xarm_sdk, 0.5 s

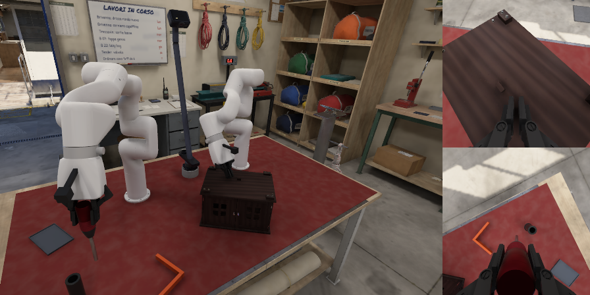R 532 -564 332, 27 -14 -95, -46 -89 0, 36. L 374 4 208, 58 10 -81, 17 -98 0, 7. Camera 1110 -556 762, -74 52 -42, 55 83 5
right.set_servo_cartesian([531.7, -564.0, 332.3, 180.0, -18.0, -27.1])
right.set_gripper_position(344)
left.set_servo_cartesian([373.6, 4.4, 207.7, -180.0, -36.1, 10.1])
left.set_gripper_position(69)

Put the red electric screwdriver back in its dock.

right.set_servo_cartesian([510.5, -628.9, 295.0, 180.0, -19.2, -33.6])
right.set_gripper_position(255)
left.set_servo_cartesian([373.7, 4.6, 207.7, -180.0, -36.2, 10.1])
left.set_gripper_position(82)
